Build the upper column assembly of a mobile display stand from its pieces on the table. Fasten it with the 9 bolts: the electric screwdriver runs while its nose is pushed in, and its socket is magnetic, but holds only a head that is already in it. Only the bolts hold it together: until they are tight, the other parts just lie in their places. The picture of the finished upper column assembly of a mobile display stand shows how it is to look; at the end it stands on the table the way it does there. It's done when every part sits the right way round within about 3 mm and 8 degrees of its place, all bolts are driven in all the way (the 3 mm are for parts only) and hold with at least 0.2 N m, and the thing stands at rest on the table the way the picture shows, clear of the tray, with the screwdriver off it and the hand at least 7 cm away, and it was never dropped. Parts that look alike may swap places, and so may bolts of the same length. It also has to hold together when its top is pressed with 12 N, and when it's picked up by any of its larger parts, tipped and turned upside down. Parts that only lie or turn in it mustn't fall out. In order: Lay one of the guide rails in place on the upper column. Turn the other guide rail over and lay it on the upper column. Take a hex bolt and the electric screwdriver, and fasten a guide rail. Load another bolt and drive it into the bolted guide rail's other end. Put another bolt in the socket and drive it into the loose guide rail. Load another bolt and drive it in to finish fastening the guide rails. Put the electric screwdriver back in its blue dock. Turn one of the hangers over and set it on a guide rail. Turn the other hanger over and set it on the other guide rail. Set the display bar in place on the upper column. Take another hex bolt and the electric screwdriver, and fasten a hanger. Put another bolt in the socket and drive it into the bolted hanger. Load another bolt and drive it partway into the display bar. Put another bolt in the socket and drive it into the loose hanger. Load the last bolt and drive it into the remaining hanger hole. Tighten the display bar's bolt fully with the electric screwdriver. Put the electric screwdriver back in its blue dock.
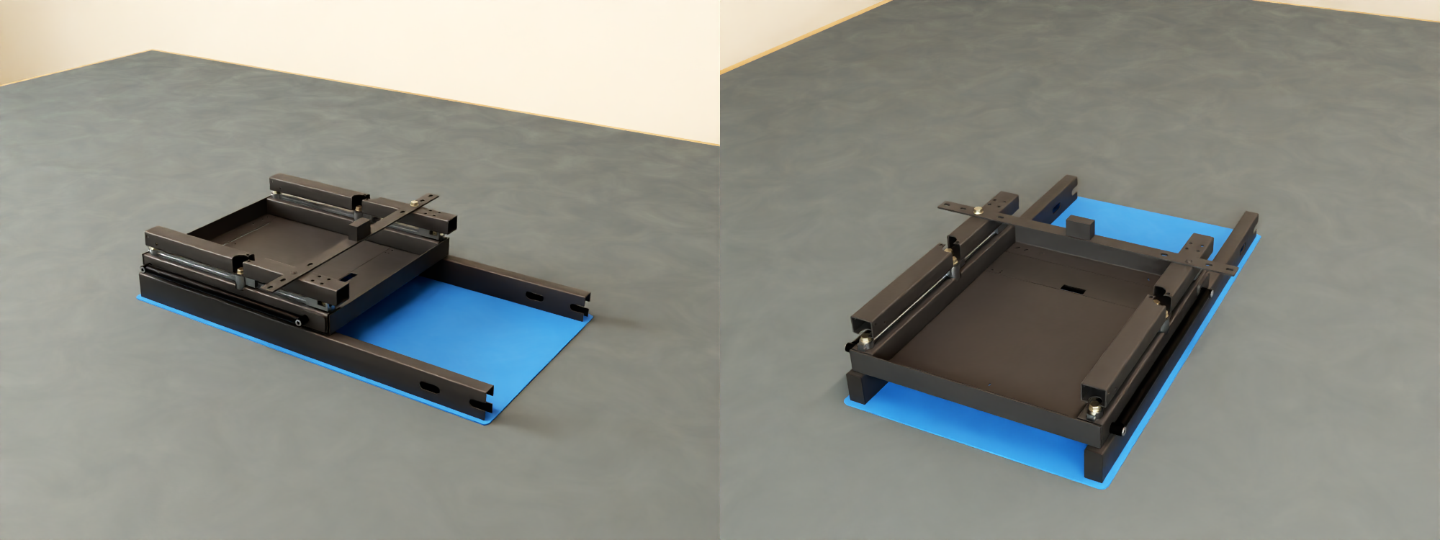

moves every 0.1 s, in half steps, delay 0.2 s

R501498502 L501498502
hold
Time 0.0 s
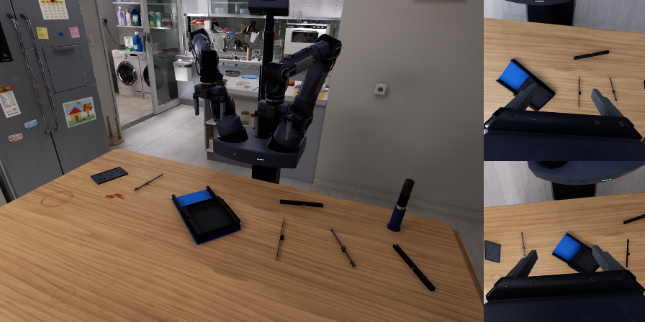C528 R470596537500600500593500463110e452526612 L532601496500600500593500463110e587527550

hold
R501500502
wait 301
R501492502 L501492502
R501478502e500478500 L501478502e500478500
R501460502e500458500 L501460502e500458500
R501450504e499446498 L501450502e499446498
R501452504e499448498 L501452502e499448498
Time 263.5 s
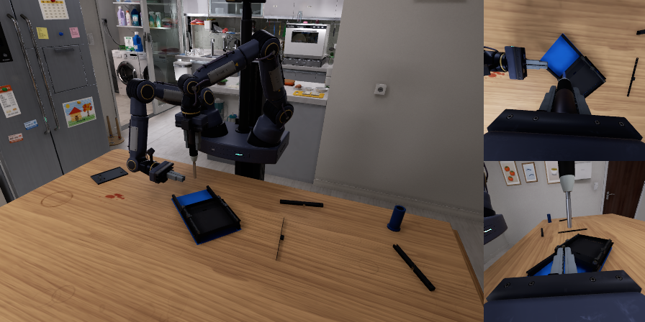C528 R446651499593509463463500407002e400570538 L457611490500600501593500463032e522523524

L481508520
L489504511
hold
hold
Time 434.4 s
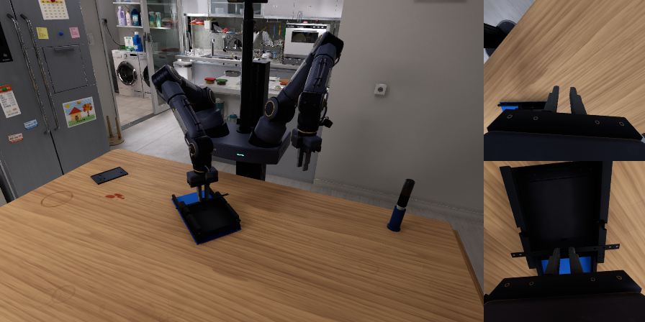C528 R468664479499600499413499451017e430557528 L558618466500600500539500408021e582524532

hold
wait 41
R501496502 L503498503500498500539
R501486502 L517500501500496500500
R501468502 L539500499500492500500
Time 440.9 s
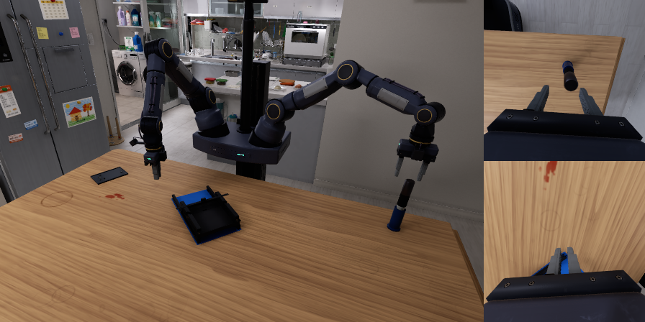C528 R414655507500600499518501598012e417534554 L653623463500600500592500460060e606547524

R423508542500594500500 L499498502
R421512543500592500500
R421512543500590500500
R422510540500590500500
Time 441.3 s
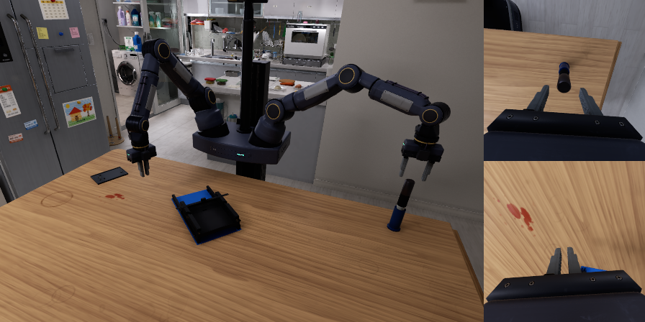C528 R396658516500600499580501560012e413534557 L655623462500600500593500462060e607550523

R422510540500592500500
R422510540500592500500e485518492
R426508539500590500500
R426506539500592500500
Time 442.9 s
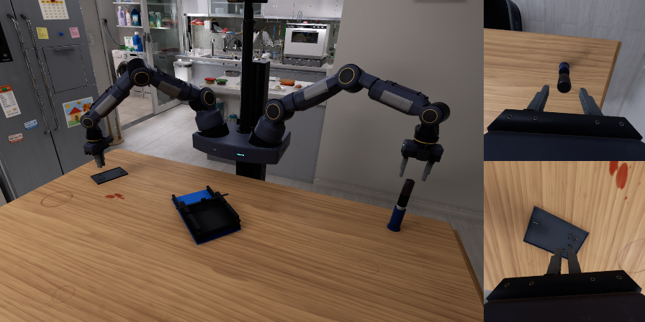C528 R334666547500600500462500407012e393559553 L655623462500600500593500462060e607550523

R488530510500514500500
R497522503
R501510502
hold
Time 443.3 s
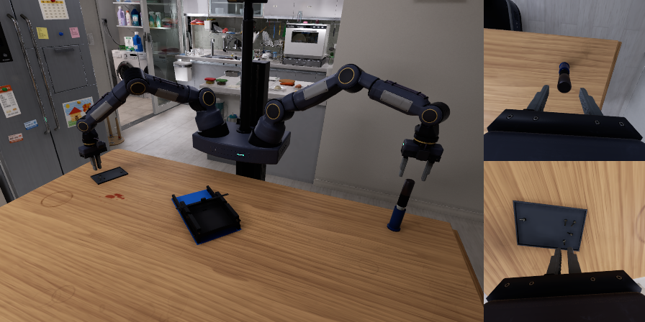C528 R329672550500600500444500417012e390565553 L655623462500600500593500462060e607550523

hold
hold
R500500500
hold
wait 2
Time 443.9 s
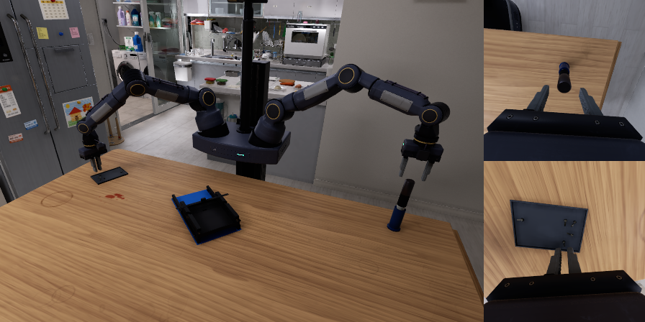C528 R329673550500600500445500417012e390565553 L655623462500600500593500462060e607550523

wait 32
R501502502
R504508501
R506514498
R505520496
R504522499
R504520501
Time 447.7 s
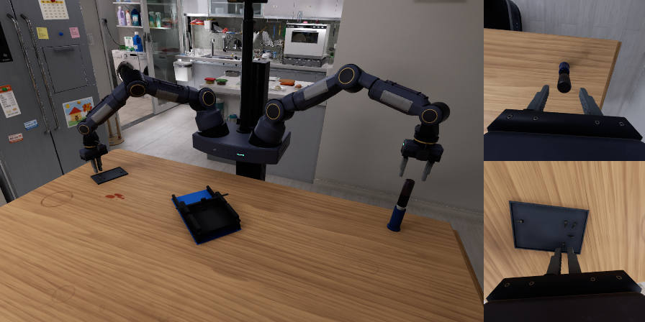C528 R330675549500600500445500417012e390566553 L655623462500600500593500462060e607550523

R502514501
R500510500
R498506501
hold
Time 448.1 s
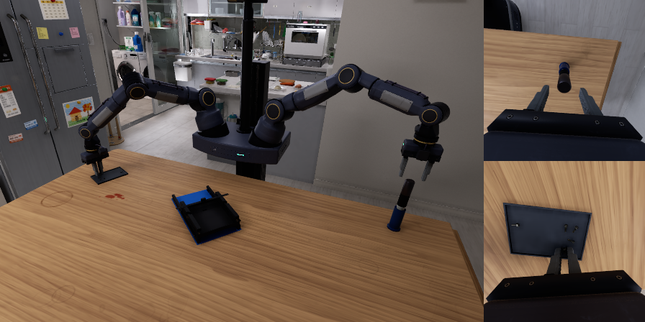C528 R331679549500600500445500417012e389569552 L655623462500600500593500462060e607550523

R499500502498500501488
hold
hold
hold
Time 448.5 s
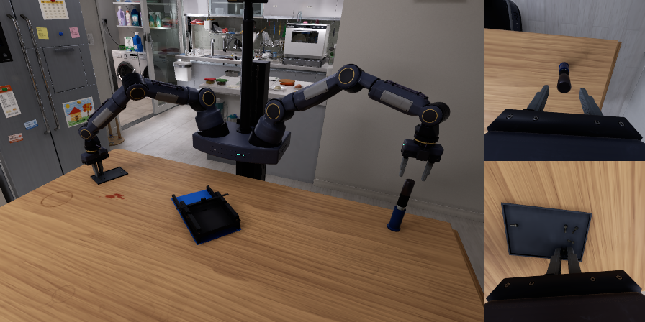C528 R330679549500600499445500417012e389569552 L655623462500600500593500462060e607550523

hold
hold
R502500501
R506500500
R511500501
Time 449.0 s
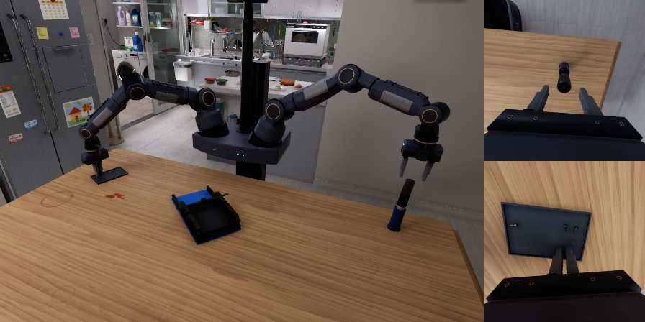C528 R330679549500600499445500417006e389569552 L655623462500600500593500462060e607550523

R513500503
R513500503
R509500502
R504500501500500500515
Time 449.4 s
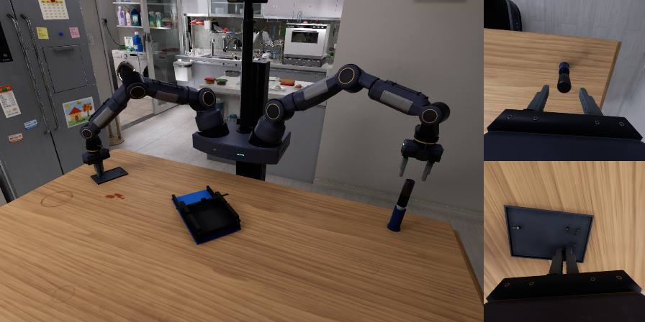C528 R332679549500600499445499417006e390567552 L655623462500600500593500462060e607550523

R501500502500500500504
hold
hold
hold
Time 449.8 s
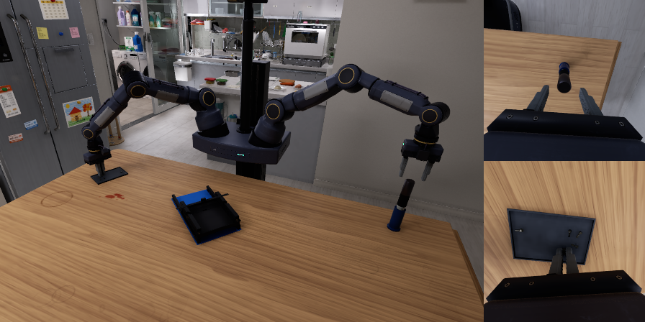C528 R333679549500600499445499417006e390567552 L655623462500600500593500462060e607550523

hold
R499500502
R493502506
R488502510
hold
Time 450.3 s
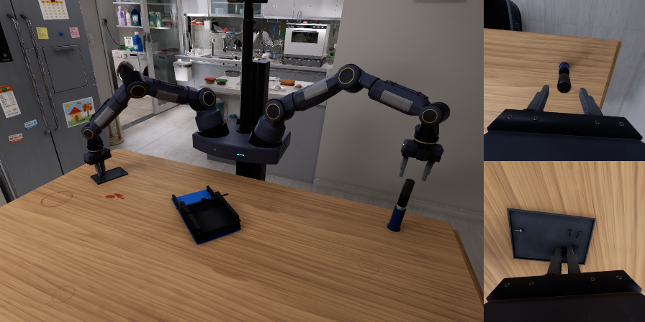C528 R333679549500600499445500417010e390567552 L655623462500600500593500462060e607550523

hold
R497502503501500502490
hold
R499502502500500500500
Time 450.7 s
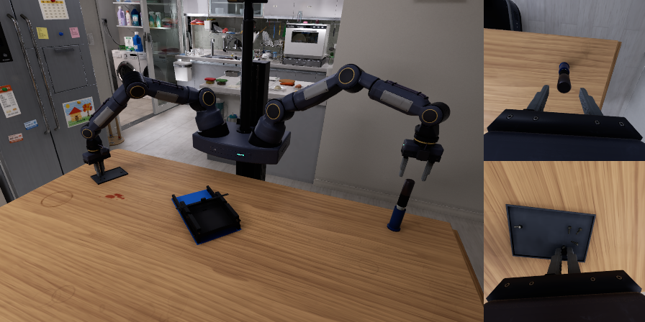C528 R332679550500600500445500417010e389568552 L655623462500600500593500462060e607550523

hold
hold
hold
hold
hold
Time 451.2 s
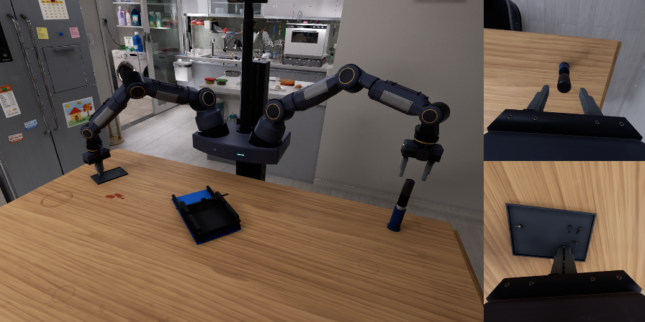C528 R332679550500600500445500417002e389568552 L655623462500600500593500462060e607550523

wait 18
R501500502500500500509
R501492502
R501482502
R506466498498500499500
R515454494496500495509
R535454484494498487500
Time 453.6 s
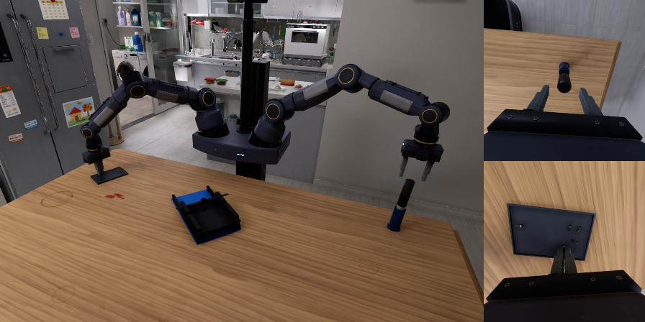C528 R332677550500600500445500417002e390565553 L655623462500600500593500462060e607550523

R559464473492496479500e516470500
R581476463489496474500
R595484459485496469500
R600486456484496465500
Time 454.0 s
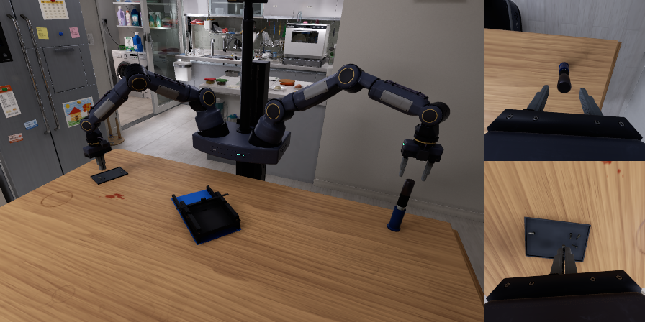C528 R339669546508600496446501416002e393559553 L655623463500600500593500462060e607550523

R600488456484496465500
R600490456484494465500
R602490455484494465500
R602488457484494465500e503500497
